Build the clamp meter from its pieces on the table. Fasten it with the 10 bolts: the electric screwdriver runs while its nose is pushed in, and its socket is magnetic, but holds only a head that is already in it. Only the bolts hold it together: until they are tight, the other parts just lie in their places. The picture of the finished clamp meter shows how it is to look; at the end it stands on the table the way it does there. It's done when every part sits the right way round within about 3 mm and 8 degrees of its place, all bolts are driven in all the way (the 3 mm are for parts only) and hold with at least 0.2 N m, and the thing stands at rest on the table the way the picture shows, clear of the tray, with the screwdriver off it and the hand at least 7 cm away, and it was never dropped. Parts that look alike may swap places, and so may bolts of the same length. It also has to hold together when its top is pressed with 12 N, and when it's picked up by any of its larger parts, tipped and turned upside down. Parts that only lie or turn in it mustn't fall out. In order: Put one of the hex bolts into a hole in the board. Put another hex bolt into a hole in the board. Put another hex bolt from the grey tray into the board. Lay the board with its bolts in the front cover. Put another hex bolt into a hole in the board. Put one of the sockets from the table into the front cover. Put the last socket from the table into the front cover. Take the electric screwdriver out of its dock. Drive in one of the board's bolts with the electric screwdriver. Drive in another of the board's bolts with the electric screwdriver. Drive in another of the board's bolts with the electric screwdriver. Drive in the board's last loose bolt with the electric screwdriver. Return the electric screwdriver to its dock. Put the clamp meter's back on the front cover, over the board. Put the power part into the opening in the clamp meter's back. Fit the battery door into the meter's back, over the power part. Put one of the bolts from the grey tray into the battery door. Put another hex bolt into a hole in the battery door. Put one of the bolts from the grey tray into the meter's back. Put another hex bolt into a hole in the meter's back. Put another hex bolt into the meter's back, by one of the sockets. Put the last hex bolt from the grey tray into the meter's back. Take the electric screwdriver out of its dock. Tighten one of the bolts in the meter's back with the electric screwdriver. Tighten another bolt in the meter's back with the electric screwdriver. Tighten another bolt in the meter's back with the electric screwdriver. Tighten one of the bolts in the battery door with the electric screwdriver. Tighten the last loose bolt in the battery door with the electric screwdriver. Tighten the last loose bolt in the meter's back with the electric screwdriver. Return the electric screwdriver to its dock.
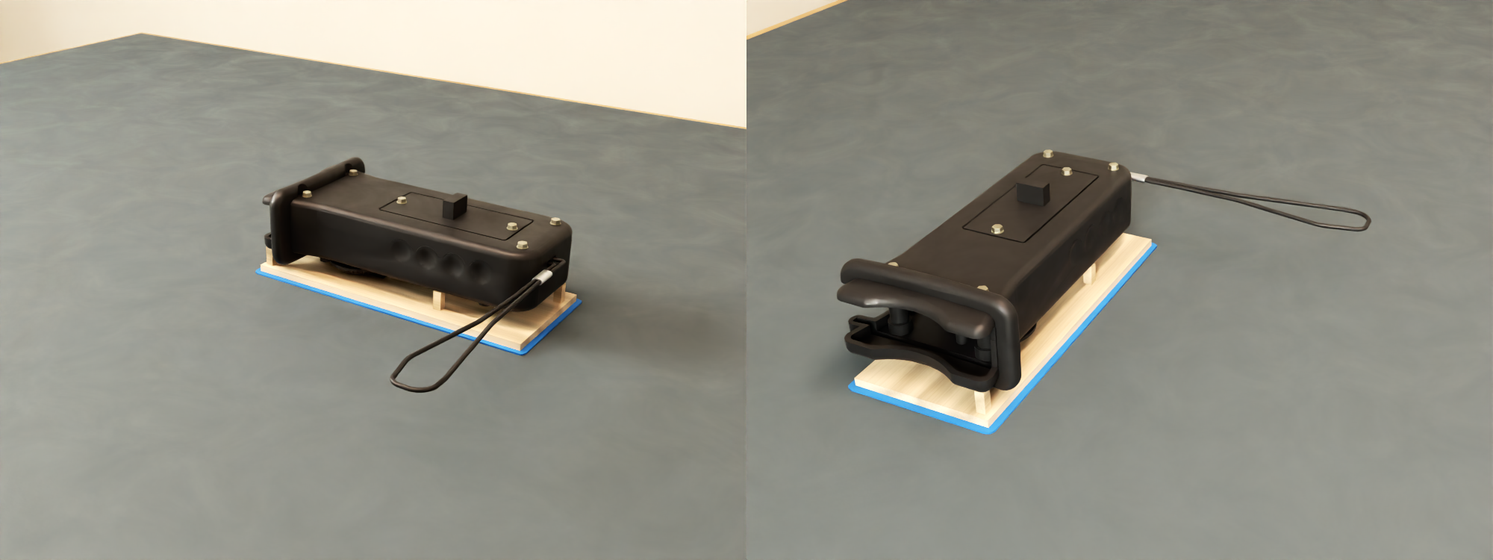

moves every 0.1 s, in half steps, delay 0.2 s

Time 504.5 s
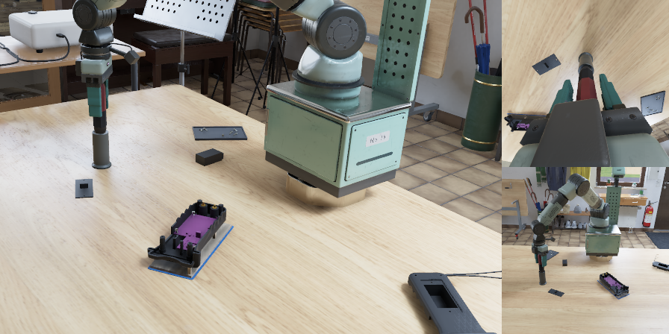C523 R418626605501600500502500600052e476514583

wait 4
R500502500
R500506500
R500510500
R498510501
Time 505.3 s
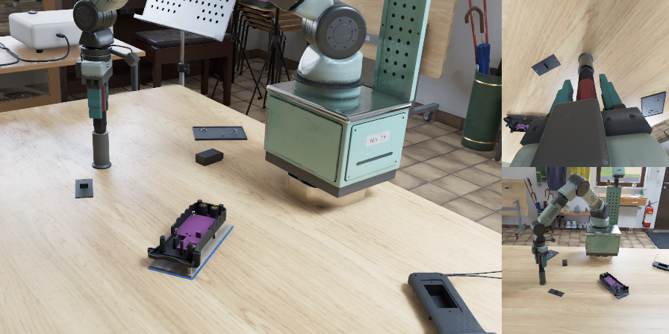C523 R418627605501600500502500600052e475515583

R498512501
R501510502
R502500499
R502500499
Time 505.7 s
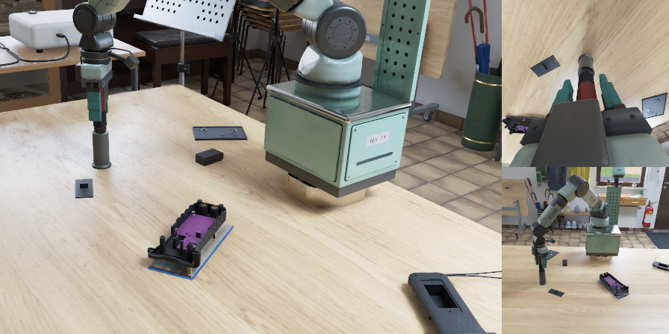C523 R417628605500600500502500600052e475515583

hold
hold
hold
hold
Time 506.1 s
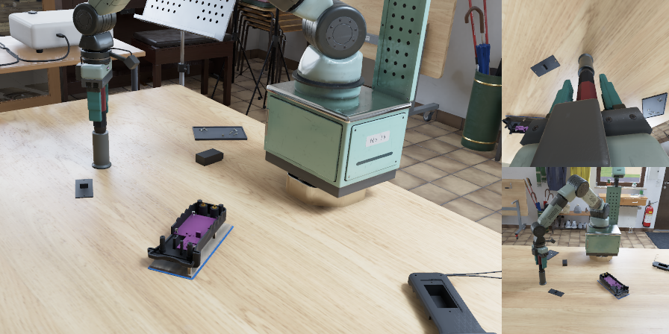C523 R418628605501600500502500600052e475515583

hold
hold
R500500500500500500460
R500500500500500500460
R500500500500500500460
R500500500500500500460
R500500500500500500465
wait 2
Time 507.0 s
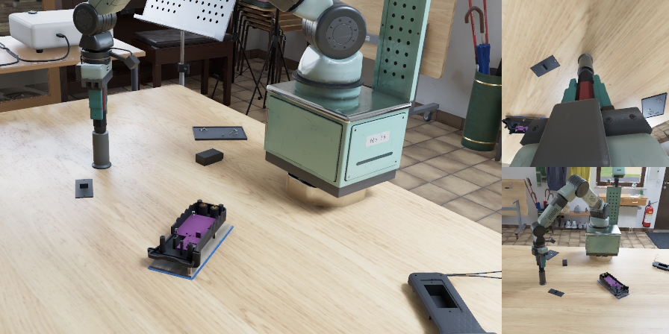C523 R418628605501600500502500600029e475515583

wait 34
R501496497
R502488499
R500472500
R499450503
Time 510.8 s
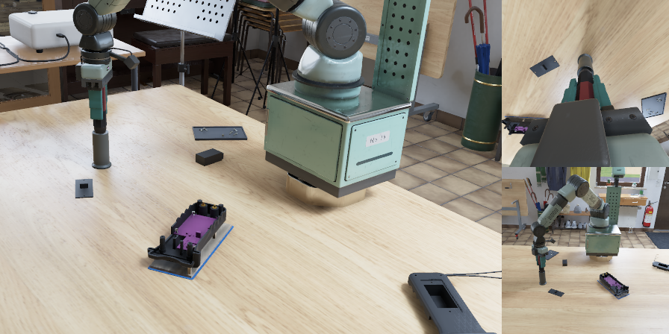C523 R418628605500600501502499600029e475515583

R501432502
R501422497
R503418492500496500500
R505426482500488500500
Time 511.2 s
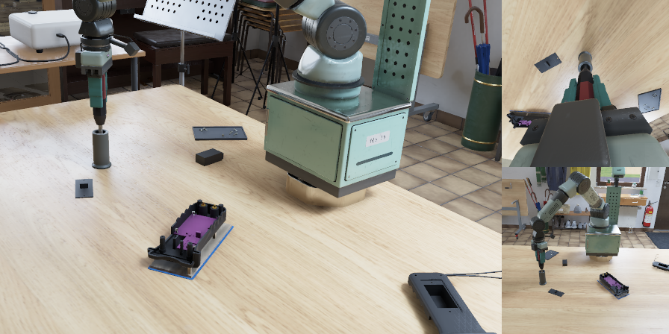C523 R418617605501600500502500600029e480508583

R511438468500478500500
R519452451500466500500
R526462434500454500500
R535464416500444500500
